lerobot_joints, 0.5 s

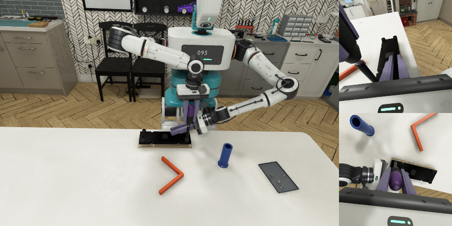R joints 114 25 -107 112 -72 77 76, 379 -68 171, 1 0 -100, 10 -100 0, 31. L joints 76 27 -119 111 127 4 117, 327 -134 52, 1 -91 -42, -100 0 -1, 14. Torso joints 317. Base. Camera 1098 -203 718, -81 5 -58, 3 100 4
{"right_j1.pos": 114.0, "right_j2.pos": 25.1, "right_j3.pos": -107.1, "right_j4.pos": 112.1, "right_j5.pos": -72.1, "right_j6.pos": 76.5, "right_j7.pos": 76.2, "right_grip.pos": 24, "left_j1.pos": 76.2, "left_j2.pos": 26.9, "left_j3.pos": -118.6, "left_j4.pos": 110.7, "left_j5.pos": 127.5, "left_j6.pos": 3.9, "left_j7.pos": 117.4, "left_grip.pos": 11, "t1.pos": 317.1, "forward.pos": 0.0, "left.pos": 0.0, "turn_left.pos": 0.0}

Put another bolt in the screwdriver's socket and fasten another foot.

{"right_j1.pos": 101.6, "right_j2.pos": 27.2, "right_j3.pos": -94.1, "right_j4.pos": 112.3, "right_j5.pos": -80.2, "right_j6.pos": 87.2, "right_j7.pos": 79.5, "right_grip.pos": 16, "left_j1.pos": 76.5, "left_j2.pos": 26.8, "left_j3.pos": -118.9, "left_j4.pos": 110.8, "left_j5.pos": 127.6, "left_j6.pos": 4.1, "left_j7.pos": 117.5, "left_grip.pos": 11, "t1.pos": 316.2, "forward.pos": 0.0, "left.pos": 0.0, "turn_left.pos": 0.0}
